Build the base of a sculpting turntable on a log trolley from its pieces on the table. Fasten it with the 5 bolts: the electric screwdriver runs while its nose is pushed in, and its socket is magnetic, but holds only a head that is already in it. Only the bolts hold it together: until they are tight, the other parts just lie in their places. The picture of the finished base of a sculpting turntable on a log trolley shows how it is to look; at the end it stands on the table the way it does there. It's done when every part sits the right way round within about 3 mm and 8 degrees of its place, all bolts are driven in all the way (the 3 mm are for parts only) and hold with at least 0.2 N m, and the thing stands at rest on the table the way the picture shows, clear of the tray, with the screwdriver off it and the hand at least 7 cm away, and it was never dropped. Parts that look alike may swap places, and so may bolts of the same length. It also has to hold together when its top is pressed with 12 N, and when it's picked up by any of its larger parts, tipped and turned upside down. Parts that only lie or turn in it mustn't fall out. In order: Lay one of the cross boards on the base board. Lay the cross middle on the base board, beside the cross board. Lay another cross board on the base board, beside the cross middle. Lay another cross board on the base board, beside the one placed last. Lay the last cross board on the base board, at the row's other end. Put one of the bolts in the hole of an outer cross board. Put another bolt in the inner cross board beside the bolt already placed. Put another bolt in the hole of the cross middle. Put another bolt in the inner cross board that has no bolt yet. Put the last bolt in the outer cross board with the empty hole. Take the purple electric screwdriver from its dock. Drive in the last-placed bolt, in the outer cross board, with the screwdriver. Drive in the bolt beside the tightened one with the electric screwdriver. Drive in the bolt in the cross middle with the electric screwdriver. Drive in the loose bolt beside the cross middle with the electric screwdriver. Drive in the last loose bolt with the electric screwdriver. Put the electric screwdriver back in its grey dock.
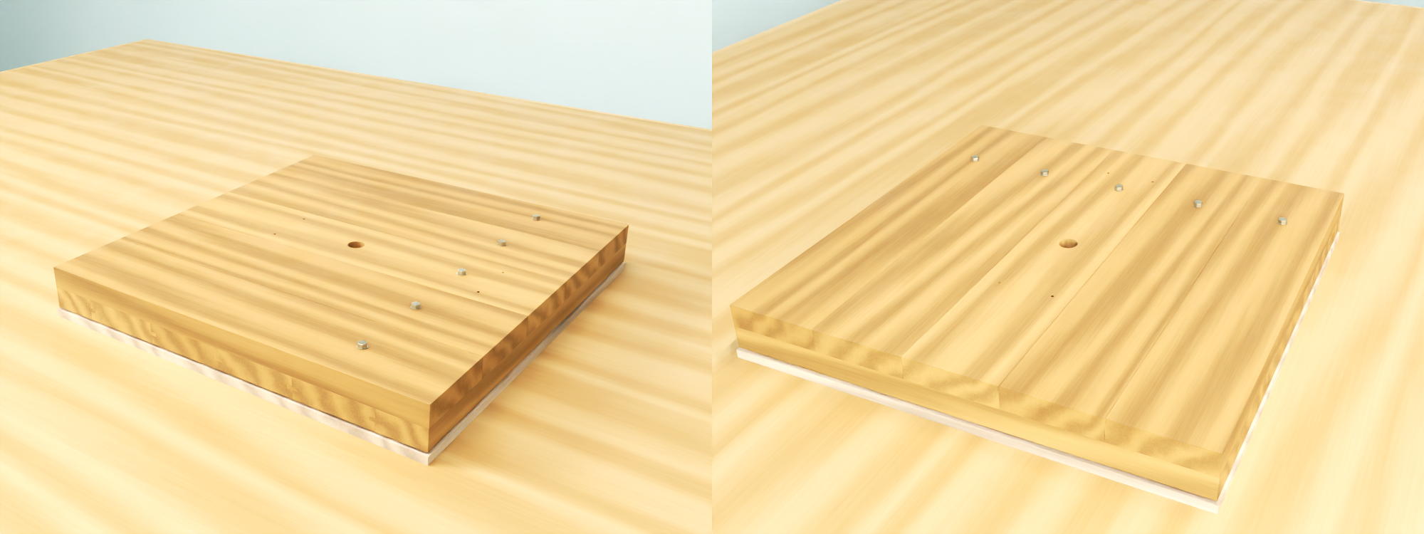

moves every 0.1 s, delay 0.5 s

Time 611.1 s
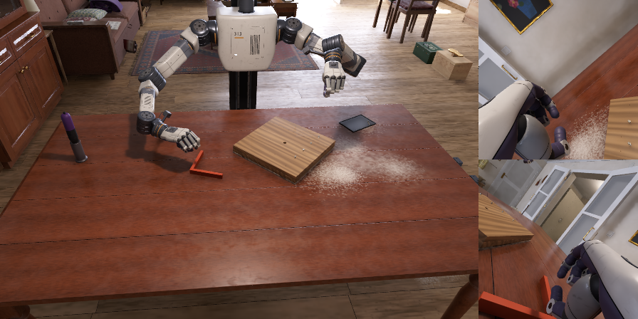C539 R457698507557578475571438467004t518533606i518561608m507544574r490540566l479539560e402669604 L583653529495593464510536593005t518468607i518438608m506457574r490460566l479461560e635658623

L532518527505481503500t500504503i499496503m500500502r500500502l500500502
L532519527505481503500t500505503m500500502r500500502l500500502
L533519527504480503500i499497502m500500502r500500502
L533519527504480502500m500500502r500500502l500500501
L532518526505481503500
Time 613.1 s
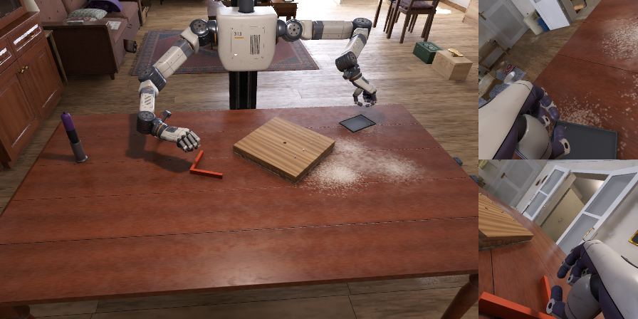C539 R457698507557578475571438467004t518533606i518561608m507544574r490540566l479539560e402669604 L644692581504600492407506535003t518466607i518440608m507457574r490460566l479461560e652633669

L506517504501495501500
L502509501
L500504500
hold
hold
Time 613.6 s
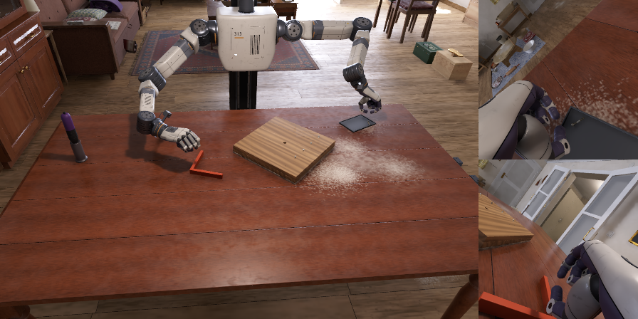C539 R458698507557578475571438467004t518533606i518561608m507544574r490540566l479539560e402669604 L655706590501600499400501508003t518466607i518440608m507457574r490460566l479461560e652633669

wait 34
L501502499
L501506496
L501511492
L500515490
L499515492501499500500
L499512495
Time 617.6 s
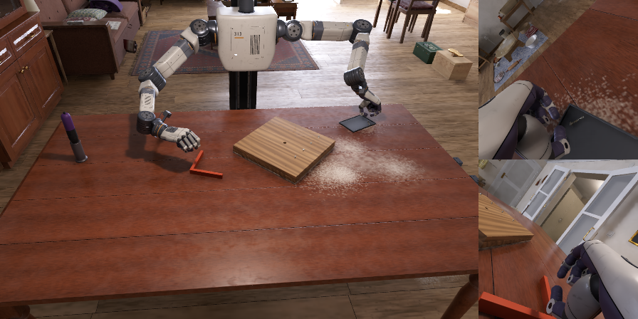C539 R458698507557578475571438467004t518533606i518561608m507544574r490540566l479539560e402669604 L655710590500600500400500506003t518466607i518440608m507457574r490460566l479461560e652636668

L500509498
L500506500
L500504500
hold
L500503500500500500500
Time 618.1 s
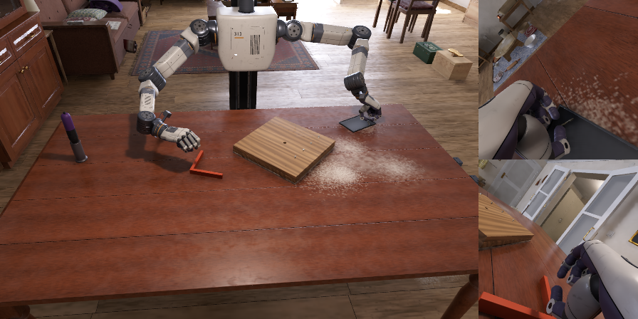C539 R458698507557578475571438467004t518533606i518561608m507544574r490540566l479539560e402669604 L656715587500600500400500506003t518466607i518440608m507457574r490460566l479461560e651643666

hold
hold
hold
hold
hold
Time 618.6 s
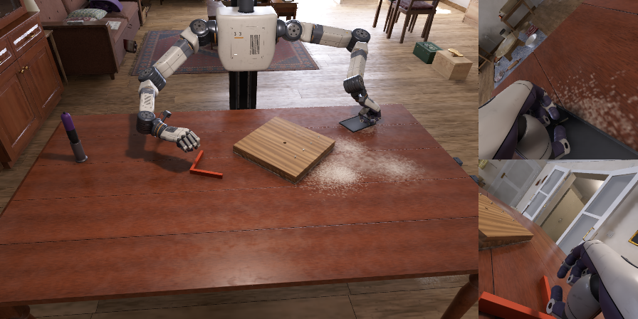C539 R457698507557578475571438467004t518533606i518561608m507544574r490540566l479539560e402668604 L656717587501600500400501505003t518466607i518440608m507457574r490460566l479461560e651646665

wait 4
Lt500497498i500503499m500500499r500500499l500500499
L500504500t500495497i501505498m500500497r500500497l500500497
L500503500t500494497i501506497m500500497l501500497
Lm500500497r500500497l501500497
Lm500500497r500500497l501500497
L499502501i500501501m500500497r500500497
L497502501t500501501i499499502m500500497r500500497l500500498
L495502501m500500497l500499498
L493502500i499498502m500499498r500499499l500499499
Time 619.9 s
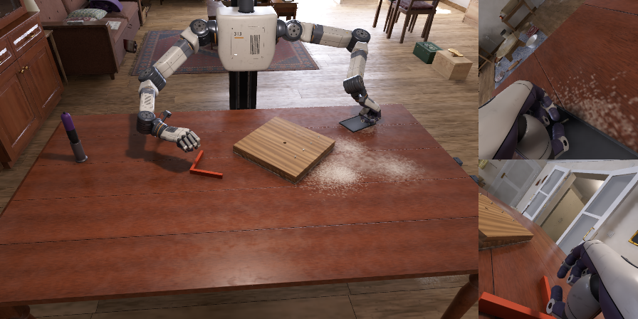C539 R458698507557578475571438467004t518533606i518561608m507544574r490540566l479539560e402669604 L656717587501600500400501505000t518462604i519443606m507457571r490460564l479461557e651646665

L493502500t500503502i499496502m499499505r500499505l500500504
Li499496503m499501507l500500504
L502501500500500500500m500500505l500500504
Li500498502m500500502r500500502l500500503
Lt500501501m500500502r500500502
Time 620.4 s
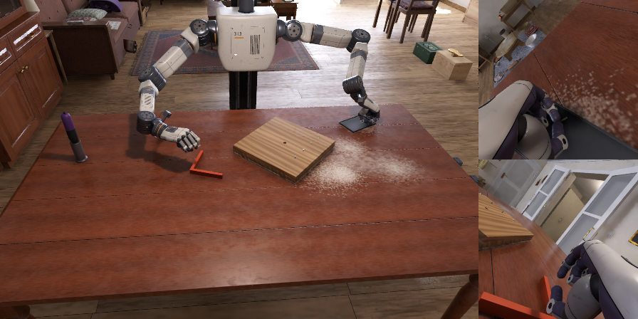C539 R457698507557578475571438467004t518533606i518561608m507544574r490540566l479539560e402669604 L655717587501600500400501505000t518461604i519445606m507457566r490460560l479461553e651646665

Li499497502m500500502
hold
hold
hold
Lt500501500
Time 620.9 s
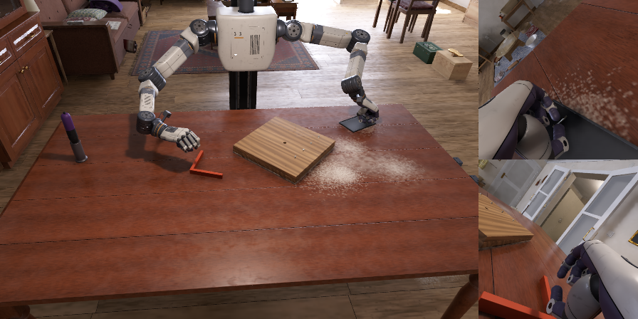C539 R457698507557578475571438467004t518533606i518561608m507544574r490540566l479539560e402669604 L654717587501600500400501505000t518464606i519442607m506457572r490459565l479461558e651646665

hold
L500502500i499498502
L499502501501500501500
L498503501
L499503501
L499503501500501501500
Li500500502
hold
Lt500499500i500500501
Lt500499500
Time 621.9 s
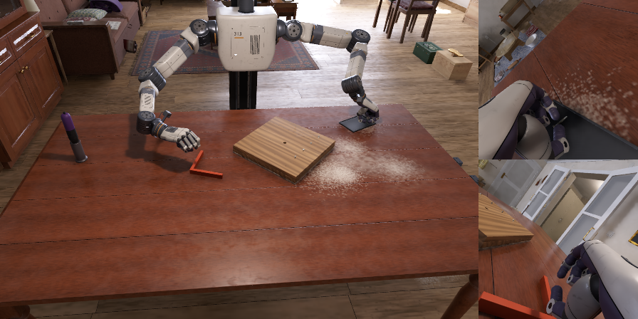C539 R457698507557578475571438467004t518533606i518561608m507544574r490540566l479539560e402669604 L654717587501600500400501505001t517465606i518441608m506457574r490459566l479461559e651646665

hold
Li499500501
hold
Li500501501
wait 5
Lt500501500i499499501
L499502500i499499500
L499500500t500502500i499497500
L499498500501496501500
L500496500500492500500
L501497500500488500500
L501499500500487500500i500501500
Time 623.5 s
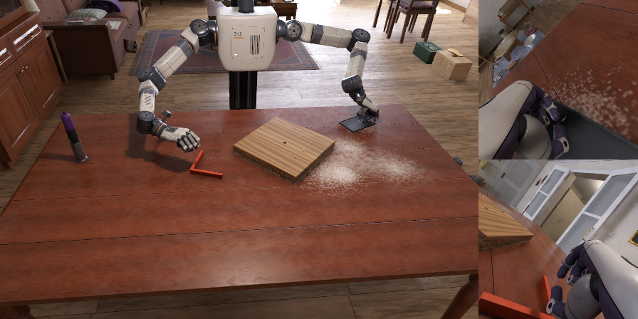C539 R457698507557578475571438467004t518533606i518561608m507544574r490540566l479539560e402669604 L654717587500600500400500506000t517464606i518442608m506457574r490459566l479461559e651646665

L500502500500490500500
L500503500500494500500
L500503500
L500503500
L500503500
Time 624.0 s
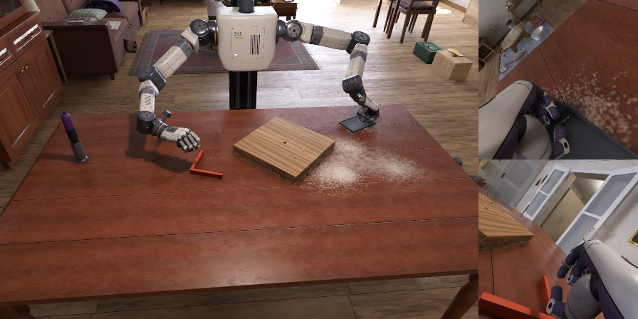C539 R458698507557578475571438467004t518533606i518561608m507544574r490540566l479539560e402669604 L654716587500600500400500494003t517466606i518439608m506457574r490459566l479461559e651648664

hold
hold
hold
Li500499500
hold
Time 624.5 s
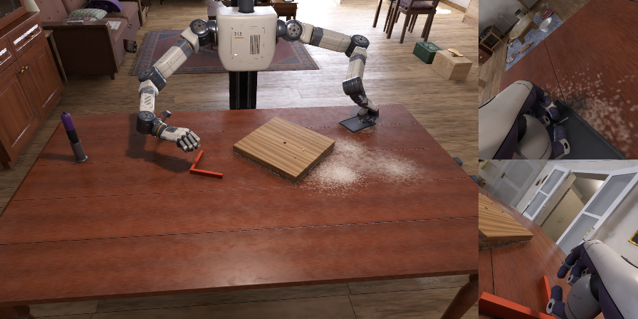C539 R457697507557578475571438467004t518533606i518561608m507544574r490540566l479539560e402668604 L654717587500600500401500487003t517466606i518440608m506457574r490459566l479461559e650652662

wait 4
Lt500499500i500500501
L500501500t500499499i500501500
L500502500t500496498i500503499m500500498r500500498l500500498
Lt501494497i501505497m500500497r500500497
L500501500i501505498m500500497l500500497
Lt500498499i500502499m500500497r500500497
Lt500498500i500502500m500500497r500500497l501500498
L500500500t500498500i500502500m500500497l501499498
L500501500t500497500i500503500m500500497r500500497l500500498
Lm500500497l500500498
L500502500t500498500i500502500m500500497r499499497l500500498
